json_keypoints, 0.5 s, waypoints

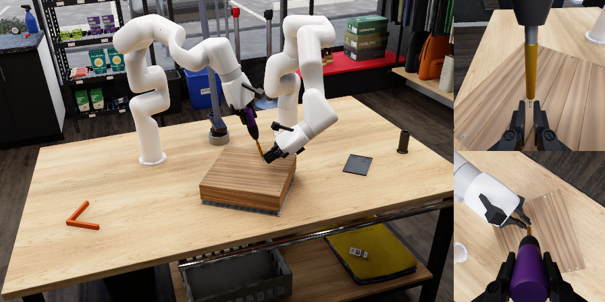R 472 8 337, 10 31 -95, 58 -79 -20, 36. L 482 88 160, -8 -84 -54, -100 9 0, 11. Camera 1753 -376 946, -85 20 -49, 26 96 -6
{"right": {"points": [460.8, -28.8, 450.4, 456.1, 30.5, 342.5, 488.7, -14.1, 331.3]}, "left": {"points": [491.7, 188.8, 224.0, 466.8, 89.5, 159.6, 497.6, 86.6, 159.5]}}

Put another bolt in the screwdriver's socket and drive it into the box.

{"right": {"points": [464.9, -19.3, 451.9, 471.1, 24.2, 339.8, 482.6, 8.3, 336.0]}, "left": {"points": [487.4, 259.4, 232.8, 464.0, 162.1, 164.8, 494.5, 163.5, 159.3]}}
